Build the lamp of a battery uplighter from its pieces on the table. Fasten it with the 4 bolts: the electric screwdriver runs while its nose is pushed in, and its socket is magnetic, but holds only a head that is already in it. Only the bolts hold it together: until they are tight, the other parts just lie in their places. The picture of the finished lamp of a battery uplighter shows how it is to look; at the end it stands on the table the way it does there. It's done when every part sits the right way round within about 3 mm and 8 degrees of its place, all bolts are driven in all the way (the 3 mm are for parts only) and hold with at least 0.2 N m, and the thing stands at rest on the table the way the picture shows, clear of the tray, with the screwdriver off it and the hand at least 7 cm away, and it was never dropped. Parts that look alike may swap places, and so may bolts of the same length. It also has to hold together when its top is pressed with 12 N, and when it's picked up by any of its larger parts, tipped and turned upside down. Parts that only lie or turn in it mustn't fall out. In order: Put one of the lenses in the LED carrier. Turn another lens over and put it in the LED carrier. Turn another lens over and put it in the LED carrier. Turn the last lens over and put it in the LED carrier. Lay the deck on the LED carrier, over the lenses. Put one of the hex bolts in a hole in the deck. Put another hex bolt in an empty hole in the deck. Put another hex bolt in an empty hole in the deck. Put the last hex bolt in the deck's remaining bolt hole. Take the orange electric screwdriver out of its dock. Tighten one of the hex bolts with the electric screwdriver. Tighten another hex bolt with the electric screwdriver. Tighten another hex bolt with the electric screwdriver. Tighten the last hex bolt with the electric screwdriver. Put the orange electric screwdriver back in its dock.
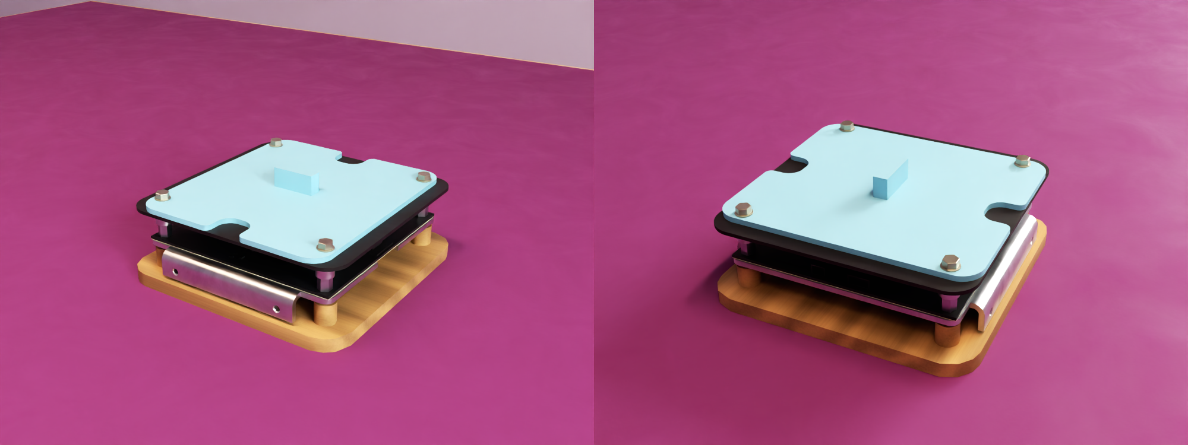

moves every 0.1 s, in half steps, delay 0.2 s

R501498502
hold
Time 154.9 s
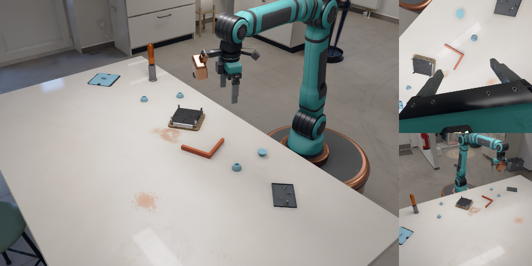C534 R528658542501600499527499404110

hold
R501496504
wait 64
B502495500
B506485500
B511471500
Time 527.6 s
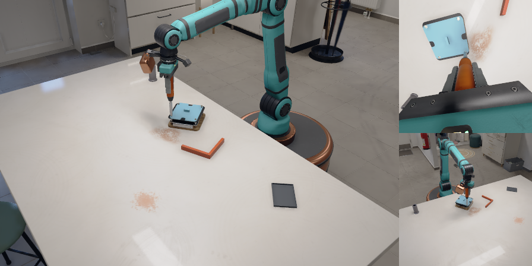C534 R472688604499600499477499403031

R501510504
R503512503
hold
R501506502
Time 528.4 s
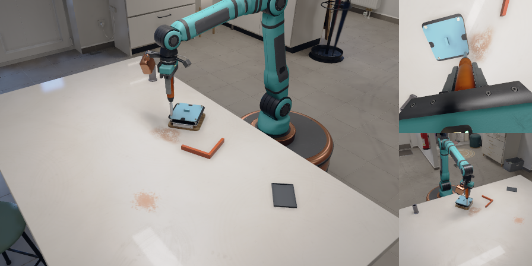C534 R472689604499600498477498403031

R503502500
hold
R504502502
R504502505
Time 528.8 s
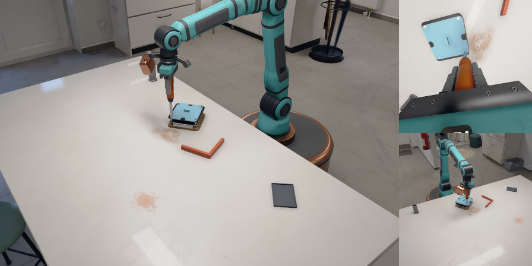C534 R472689604499600499477498403031

R502502506
R501504504
R500506503
hold
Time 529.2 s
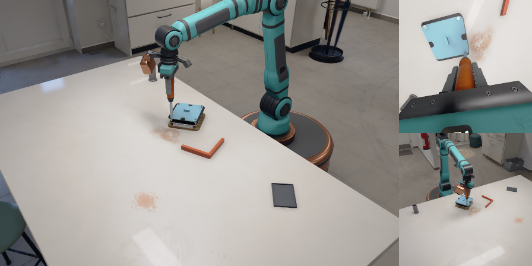C534 R472689604499600498477498403031

hold
hold
hold
hold
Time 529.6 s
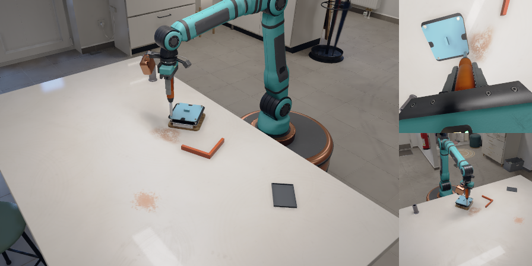C534 R472690604499600498477498403031

hold
hold
hold
hold
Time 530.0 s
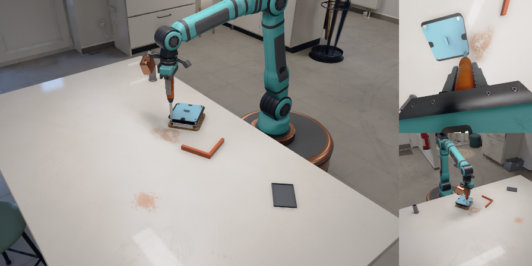C534 R472690604499600498477498403031

hold
hold
hold
R501506504
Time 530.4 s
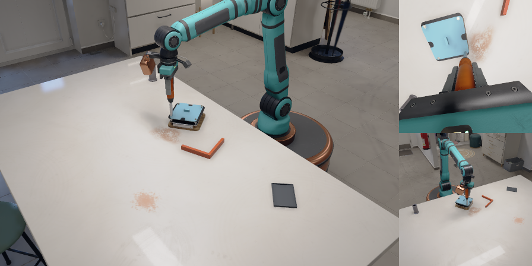C534 R472690604499600498477498403031

R503516503
R503524503
R501528502
R500532503
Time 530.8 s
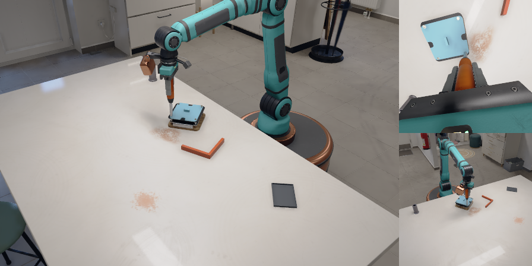C534 R472690604499600498477498403031

R498532501
hold
hold
hold
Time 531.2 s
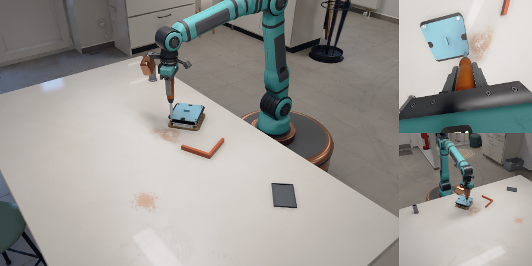C534 R472691604499600498477498403031

hold
hold
R503530503
hold
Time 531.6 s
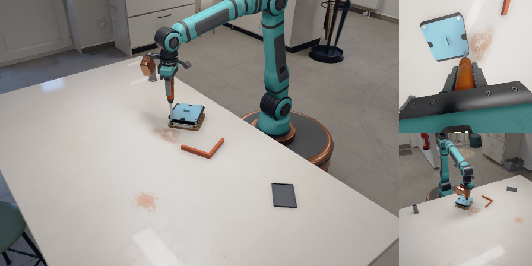C534 R472691604499600498477498403031

R503530503
hold
R501530502
hold
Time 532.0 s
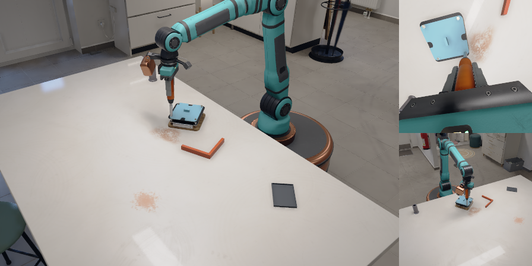C534 R472691604499600498477498403031

hold
hold
hold
hold
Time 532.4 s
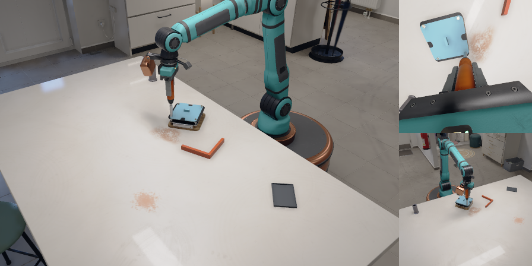C534 R472691604499600498477498403031

hold
R500524503
R500508503
R500498503
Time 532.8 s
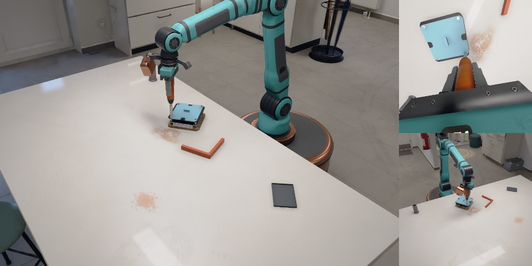C534 R472691604499600498477498403031

R503496503
hold
hold
hold
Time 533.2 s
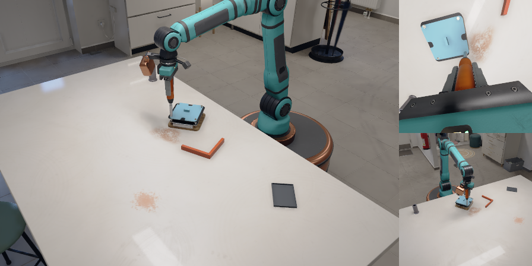C534 R472690604499600498477498403031

hold
hold
hold
hold
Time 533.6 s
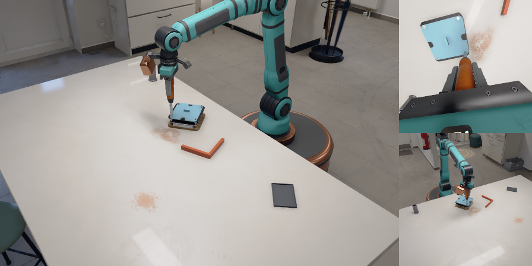C534 R472690604499600498477498403031

hold
hold
hold
hold
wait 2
